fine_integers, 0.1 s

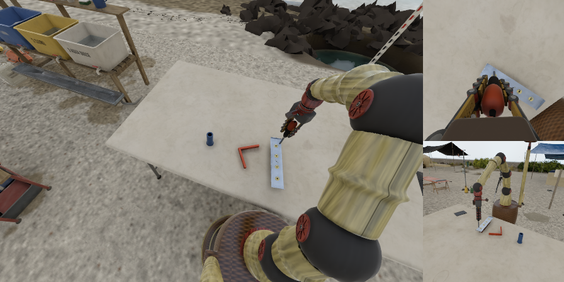R 589 -119 183, 1 1 -100, -82 -56 -2, 31. Base. Camera 46 201 869, 52 8 -85, 16 -99 0
58944,-11868,18296,-27639,14570,-62,3079,0,0,0

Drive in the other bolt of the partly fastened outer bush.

58930,-11863,18392,-27640,14572,-59,1485,1,-1,0
